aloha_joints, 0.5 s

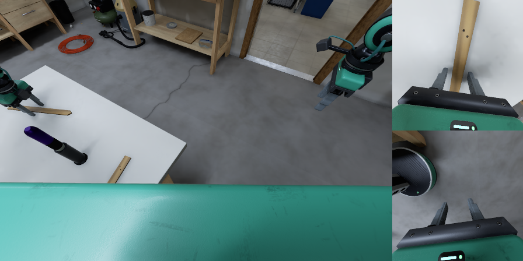R joints 97 77 -88 121 -84 97 -15, 459 -391 203, 0 0 -100, 87 -50 0, 50. L joints 92 66 -121 49 -70 69 63, 572 746 12, 0 0 -100, 99 -12 0, 50. Torso joints 553. Base. Camera 122 1 568, 52 0 -85, 1 -100 0
[1.602, 1.148, -2.104, 0.862, -1.214, 1.202, 1.091, 0.45, 1.699, 1.337, -1.543, 2.109, -1.470, 1.686, -0.269, 0.46, 0.553, 0.000, 0.000, 0.000]

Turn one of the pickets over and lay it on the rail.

[1.603, 1.148, -2.104, 0.857, -1.213, 1.206, 1.087, 0.29, 1.699, 1.337, -1.543, 2.109, -1.469, 1.686, -0.269, 0.46, 0.553, 0.000, 0.000, 0.000]
